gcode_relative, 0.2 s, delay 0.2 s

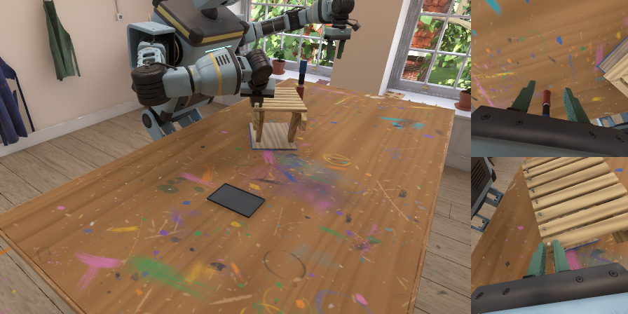R 446 -129 192, -31 54 -78, 87 50 0, 15. L 521 399 281, 0 -1 -100, -49 -87 0, 52. Base. Camera 974 -1011 563, -50 71 -50, 81 58 2

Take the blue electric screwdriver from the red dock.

T1 G91 G1 X0.0 Y-0.1 Z7.8
